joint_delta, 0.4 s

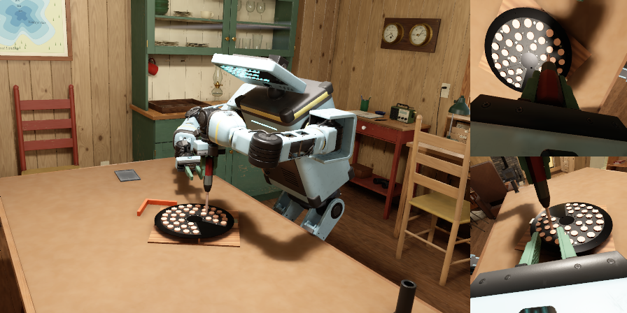R joints 72 71 -74 124 -33 24 -91, 392 -131 131, 17 95 -26, 98 -17 1, 30. L joints 117 15 -82 107 -89 97 -7, 415 6 198, 0 0 -100, -99 14 0, 32. Torso joints 395. Base. Camera 1178 1310 719, -54 -79 -29, -84 54 6

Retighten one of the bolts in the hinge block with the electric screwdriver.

R500500500499500500500500 L498500498502496499819468 B500500500
